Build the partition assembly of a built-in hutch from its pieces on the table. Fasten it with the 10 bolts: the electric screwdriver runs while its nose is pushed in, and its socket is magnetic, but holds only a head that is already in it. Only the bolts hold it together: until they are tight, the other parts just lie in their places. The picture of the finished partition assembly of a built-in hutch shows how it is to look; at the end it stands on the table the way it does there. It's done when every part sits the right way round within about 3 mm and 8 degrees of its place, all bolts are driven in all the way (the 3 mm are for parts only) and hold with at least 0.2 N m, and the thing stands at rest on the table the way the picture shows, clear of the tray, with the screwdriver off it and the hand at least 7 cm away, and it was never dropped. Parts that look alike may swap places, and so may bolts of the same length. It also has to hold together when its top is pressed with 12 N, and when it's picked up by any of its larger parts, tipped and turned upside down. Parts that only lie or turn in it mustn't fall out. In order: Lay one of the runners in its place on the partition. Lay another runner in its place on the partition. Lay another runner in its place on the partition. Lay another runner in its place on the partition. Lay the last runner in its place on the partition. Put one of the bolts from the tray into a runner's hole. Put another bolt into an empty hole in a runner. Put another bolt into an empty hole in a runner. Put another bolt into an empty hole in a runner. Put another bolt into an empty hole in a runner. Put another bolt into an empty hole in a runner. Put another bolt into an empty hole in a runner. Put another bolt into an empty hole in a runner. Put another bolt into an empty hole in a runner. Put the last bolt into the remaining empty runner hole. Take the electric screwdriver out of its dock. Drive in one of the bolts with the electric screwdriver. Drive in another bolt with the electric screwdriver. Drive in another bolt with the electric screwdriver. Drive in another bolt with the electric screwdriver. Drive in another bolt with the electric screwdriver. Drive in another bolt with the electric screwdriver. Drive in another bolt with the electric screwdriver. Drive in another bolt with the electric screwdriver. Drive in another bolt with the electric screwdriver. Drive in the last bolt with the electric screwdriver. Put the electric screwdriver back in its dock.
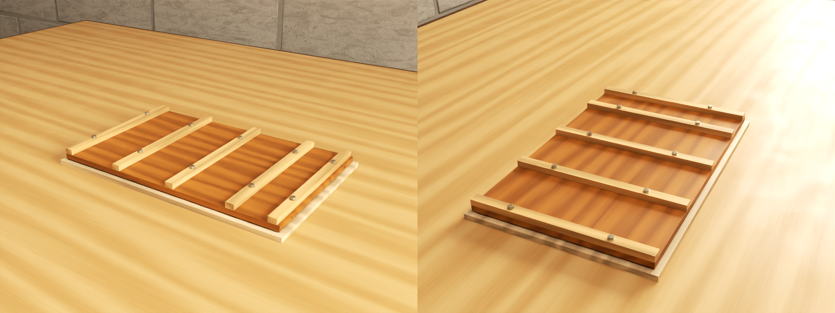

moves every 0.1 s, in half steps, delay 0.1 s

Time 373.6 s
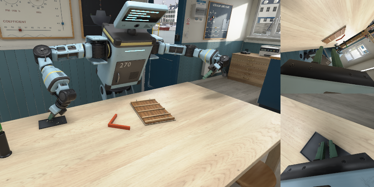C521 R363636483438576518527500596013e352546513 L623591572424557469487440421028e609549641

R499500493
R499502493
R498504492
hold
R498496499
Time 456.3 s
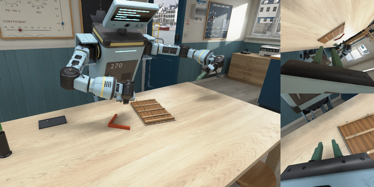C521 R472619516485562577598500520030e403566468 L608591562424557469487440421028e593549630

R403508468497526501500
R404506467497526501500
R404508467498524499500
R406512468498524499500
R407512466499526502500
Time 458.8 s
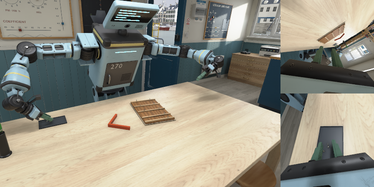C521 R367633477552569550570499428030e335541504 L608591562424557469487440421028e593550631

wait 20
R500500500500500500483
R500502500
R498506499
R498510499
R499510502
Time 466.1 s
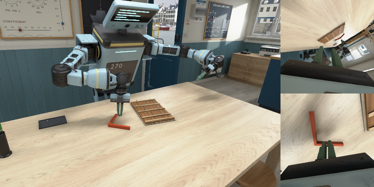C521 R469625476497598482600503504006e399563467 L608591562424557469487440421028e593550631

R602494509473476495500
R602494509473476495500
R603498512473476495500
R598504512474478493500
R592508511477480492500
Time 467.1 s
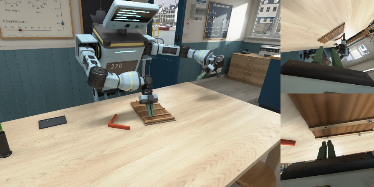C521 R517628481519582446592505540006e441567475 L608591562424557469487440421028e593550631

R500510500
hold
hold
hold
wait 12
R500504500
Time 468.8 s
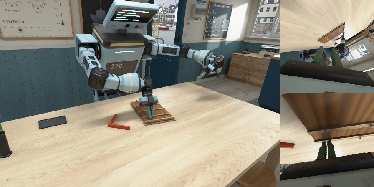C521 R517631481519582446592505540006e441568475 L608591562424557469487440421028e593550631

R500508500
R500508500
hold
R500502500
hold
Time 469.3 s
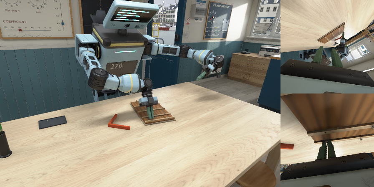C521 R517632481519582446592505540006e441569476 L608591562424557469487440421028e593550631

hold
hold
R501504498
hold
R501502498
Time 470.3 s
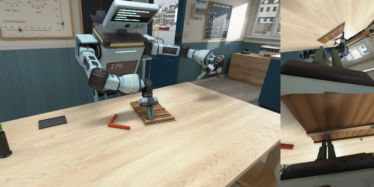C521 R518633481519582446592505540006e441569476 L608591562424557469487440421028e593550631

R498500499
hold
hold
hold
R500502500
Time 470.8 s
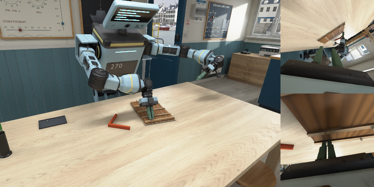C521 R517633481519582446592505540006e441569476 L608591562424557469487440421028e593550631

R500504500
R500504500
R500504500
hold
R500502500
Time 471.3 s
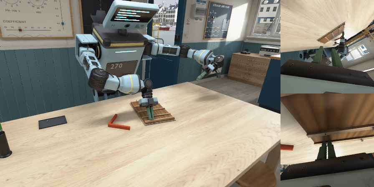C521 R517633481519582446592505540006e441569476 L608591562424557469487440421028e593550631

R500502500
hold
hold
hold
hold
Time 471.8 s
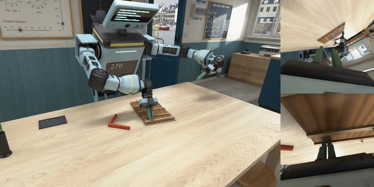C521 R517634481519582446592505540006e441569476 L608591562424557469487440421028e593550631

hold
hold
hold
hold
hold
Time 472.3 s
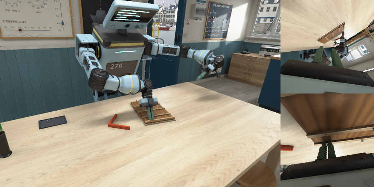C521 R517634481519582446592505540006e441569476 L608591562424557469487440421028e593550631

hold
hold
hold
hold
hold
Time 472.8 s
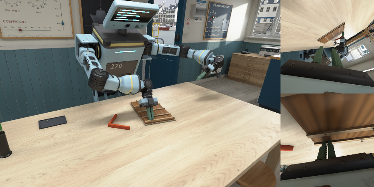C521 R517634481519582446592505540006e441569476 L608591562424557469487440421028e593550631

hold
hold
hold
hold
hold
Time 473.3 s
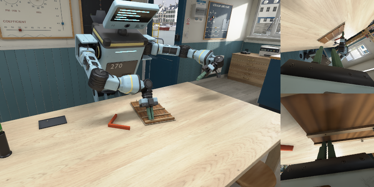C521 R517634481519582446592505540006e441569476 L608591562424557469487440421028e593550631

hold
hold
hold
hold
hold
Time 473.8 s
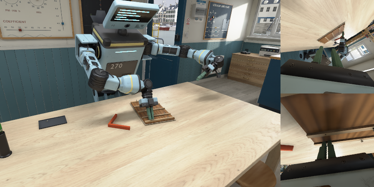C521 R517634481519582446592505540006e441569476 L608591562424557469487440421028e593550631

hold
R500500500500500500515
R500500500500500500507
hold
hold
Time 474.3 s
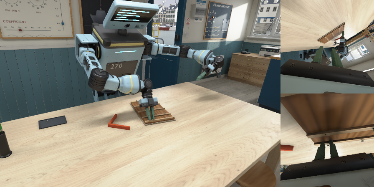C521 R517634481519582446592505540013e441569476 L608591562424557469487440421028e593550631

R500498500
R500494500
R498484499
R494472499
R477464497506500501517
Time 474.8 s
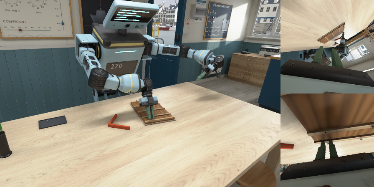C521 R517631481519582446592505540013e441569476 L608591562424557469487440421028e593550631

R455464494513502500500
R432472491518502501500
R409486487523504503500
R396496487528504504500
R392504490529504504500
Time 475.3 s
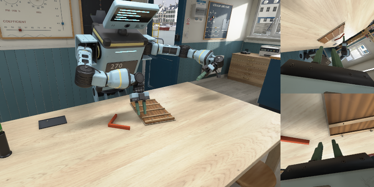C521 R500624479517590459593500538030e425564469 L608591562424557469487440421028e593550631

R391508491529504504500
R391506491529506504500
R389504490528506506500
R388504492528504506500
R390506493530504507500e390472527
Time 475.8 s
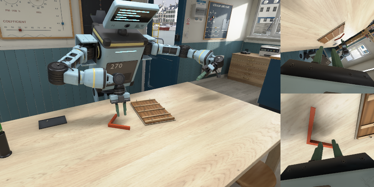C521 R469625476512598484594494533030e392560467 L608591562424557469487440421028e593550631

R389506495530506507500
R388504497528506506500
R389504499528506506500
R389500499528506506500
R389502499527504508500
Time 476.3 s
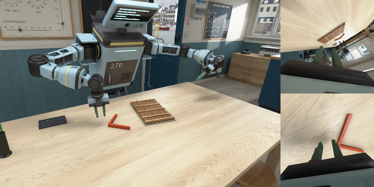C521 R439626475506599511596491526030e364553477 L608591562424557469487440421028e593549630

R389502499529504509500
R390500502529504509500
R388498501527504508500
R390500502527504508500
R389502504528506511500
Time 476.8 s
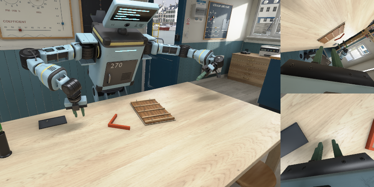C521 R408626475501593537598492520030e347548490 L608591562424557469487440421028e593549630

R390500506528504511500
R389496508528504511500
R390494506527504510500
R392500506527504510500
R396510508527502510500
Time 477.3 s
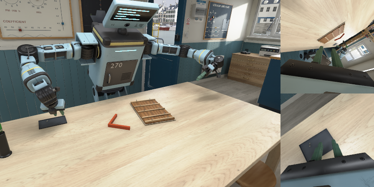C521 R378625477495580560599496513030e340544497 L608591562424557469487440421028e593549630

R417520507520502509500
R441526504514502508500
R465526502509500505500
R484526500
R496522500
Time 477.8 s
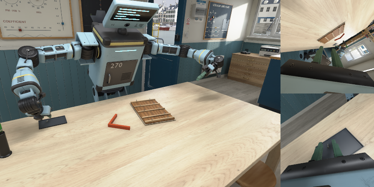C521 R360631478492569572599499511030e341546496 L608591562424557469487440421028e593549630

R500512500
R500504500
hold
hold
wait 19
R500500500500500500483
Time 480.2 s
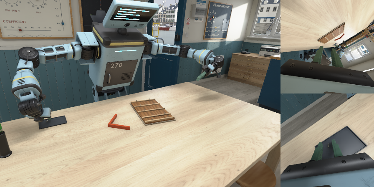C521 R360633478492570571599500512030e342547495 L608591562424557469487440421028e593549630

R502502501500504500500
R503506499500510500500
R501508498500510500500
R500510500
R500510500
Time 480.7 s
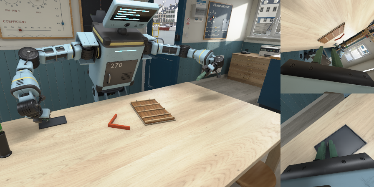C521 R360635478496570572600500506013e342548495 L608591562424557469487440421028e593549630

R502508501
R502506501
R500504500
hold
R500502500
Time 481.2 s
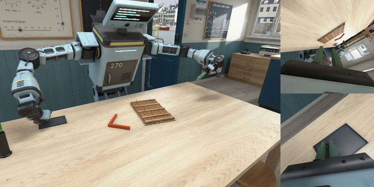C521 R360636478496570572600500506013e343548494 L608591562424557469487440421028e593549630

R500502500500500500487
R500500500
hold
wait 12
R500498500
R500494500
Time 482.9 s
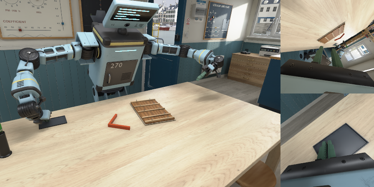C521 R360636478496570572600500506006e343549494 L608591562424557469487440421028e593549630

R500486500
R503472499
R515462497496498500500
R537456495489498499500
R562462495485498499500
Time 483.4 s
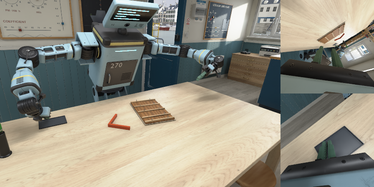C521 R362631478496571571600500507006e341546496 L608591562424557469487440421028e593549630

R588474493479496498500
R604486492474494497500
R610494494472496496500
R611500492472496496500
R611502492472494496500
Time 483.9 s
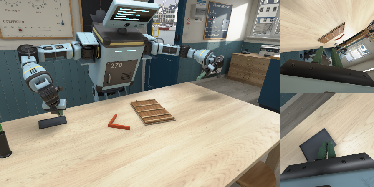C521 R386625476494584554599500511006e341544496 L608591562424557469487440421028e593549630

R613502493472494494500
R611500496472496494500
R607500499471496496500
R608502502472494494500e551520455
R609502504473494495500
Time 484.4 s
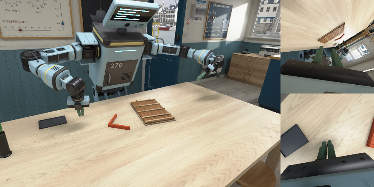C521 R416625475495596529599500516006e350551486 L608591562424557469487440421028e593549630

R608500506472494494500
R609500509472496494500
R610500511472496494500
R609498513472494494500
R607498517472494494500
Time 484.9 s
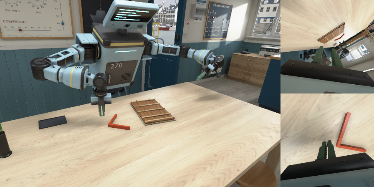C521 R446625477500600502598500521006e371558474 L608591562424557469487440421028e593549630

R605496520473494492500
R606496523473494492500
R606496523473494492500
R608496524471494491500
R607498528471494491500
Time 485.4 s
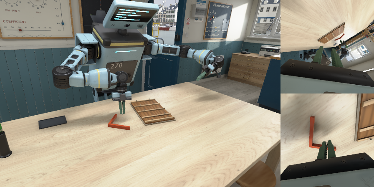C521 R476624482507597476596499526006e400566468 L608591562424557469487440421028e593549630

R605498529473494492500
R600498529473494492500
R599504531475496491500e607502533
R585512528480496491500e594488532
R559520521483496493500
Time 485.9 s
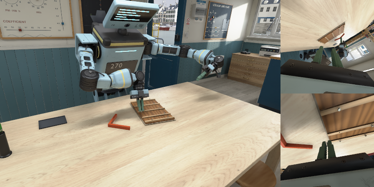C521 R502624489515588455595500531006e432570473 L608591562424557469487440421028e593549630

R535526512490496497500e540502519
R513526505496498498500
R504520500
R497514501
R498504499
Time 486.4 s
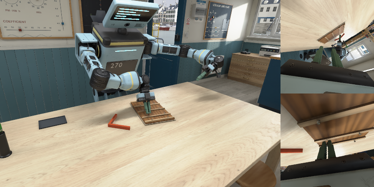C521 R514630493520582446594499533006e442570478 L608591562424557469487440421028e593549630

hold
hold
hold
R500500500
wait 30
R500500500502500496500
R500500500502500492500
R500502500504500488500
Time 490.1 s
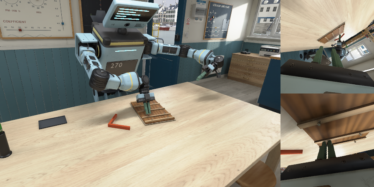C521 R513631493521582446594498533006e442570478 L608591562424557469487440421028e593549630

R501502503504500488500
hold
hold
hold
hold
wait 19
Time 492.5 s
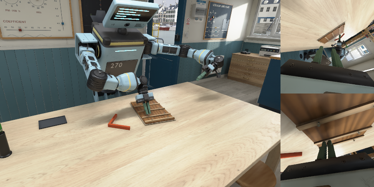C521 R514631494526581448594491533006e439571477 L608591562424557469487440421028e593549630

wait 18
R500504500
R501506498
R503506499
R502504501
hold
R497502501
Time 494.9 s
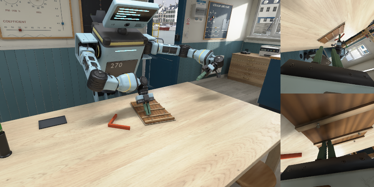C521 R514632493526581448594491533006e439572477 L608591562424557469487440421028e593549630

hold
hold
R501502498
hold
hold
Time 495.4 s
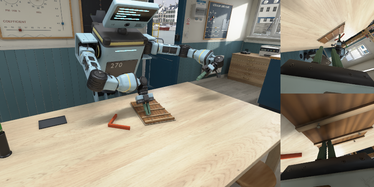C521 R514632493526581448594491533006e439572477 L608591562424557469487440421028e593549630

R502500501
hold
R501500503
R498498504
hold
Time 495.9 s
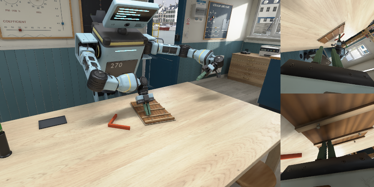C521 R514632493526581448594491533006e439572477 L608591562424557469487440421028e593549630

hold
R499500497
hold
R501502498
hold
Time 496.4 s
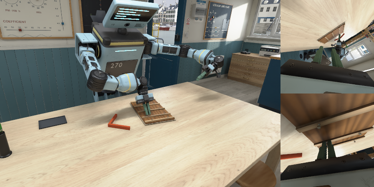C521 R513632494526581448594491533006e439572477 L608591562424557469487440421028e593549630

R502504501
hold
R500502500
R500502500
R500504500
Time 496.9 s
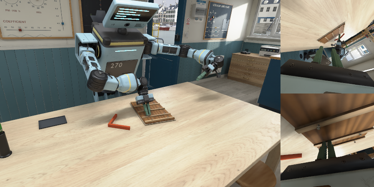C521 R514633494526581448594491533006e439572477 L608591562424557469487440421028e593549630

hold
hold
hold
hold
hold
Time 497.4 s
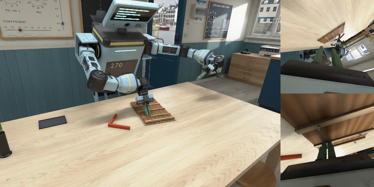C521 R514633494526581448594491533006e439572477 L608591562424557469487440421028e593549630

hold
hold
hold
hold
hold
